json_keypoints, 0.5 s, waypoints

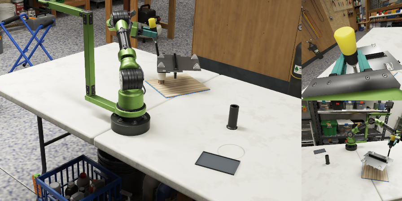R 467 271 1022, 64 -74 -20, -76 -65 -4, 35. Camera -1131 -1054 1618, 69 58 -43, 65 -76 3
{"arm": {"points": [389.5, 359.6, 1045.8, 487.5, 288.8, 1022.9, 446.2, 253.3, 1020.8]}}

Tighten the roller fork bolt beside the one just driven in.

{"arm": {"points": [400.6, 350.7, 1057.9, 493.0, 278.2, 1024.7, 459.0, 249.2, 1023.7]}}
